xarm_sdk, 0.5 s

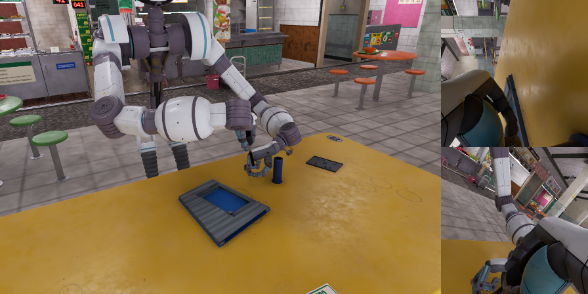R 615 170 995, -23 27 -94, -66 66 35, 24, tips 22 31 153, 35 74 155, 9 77 154. L 577 229 806, 59 -59 -55, 71 70 0, 0, tips 24 -51 133, 28 -66 134, 9 -56 81. Base. Camera 1529 -368 1458, -83 38 -42, 43 90 -3
right.set_servo_cartesian([615.2, 170.4, 994.8, 159.7, 1.6, -135.5])
right.set_gripper_position(174)
right.move_thumb(21.9, 30.7, 152.6)
right.move_index(34.7, 73.8, 154.7)
right.move_middle(9.1, 77.0, 153.9)
left.set_servo_cartesian([577.5, 229.2, 805.8, -180.0, 56.4, 134.8])
left.set_gripper_position(0)
left.move_thumb(24.3, -50.8, 132.8)
left.move_index(27.7, -66.3, 134.5)
left.move_middle(8.8, -55.8, 80.6)
base.move(0.0, 0.0, 0.0)

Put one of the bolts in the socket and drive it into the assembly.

right.set_servo_cartesian([610.8, 175.9, 978.8, 160.1, 1.2, -135.3])
right.set_gripper_position(66)
right.move_thumb(25.6, 63.7, 141.6)
right.move_index(31.4, 58.4, 149.2)
right.move_middle(8.1, 61.2, 146.9)
left.set_servo_cartesian([576.7, 228.8, 806.5, -180.0, 56.3, 134.7])
left.move_thumb(25.0, -52.8, 131.8)
left.move_index(28.6, -63.3, 132.5)
left.move_middle(8.8, -55.8, 80.2)
base.move(0.1, -0.1, 0.0)
